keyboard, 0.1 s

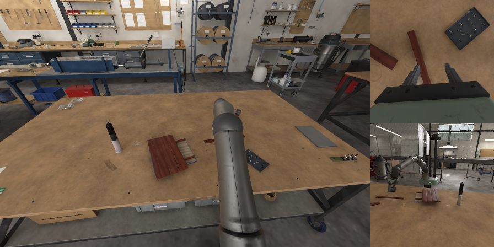R 289 596 703, 39 92 -1, -2 0 -100, 64. Base. Camera 1455, 0 60 80, 100 0 0

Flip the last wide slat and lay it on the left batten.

> d4 r1 w18 q7 l2
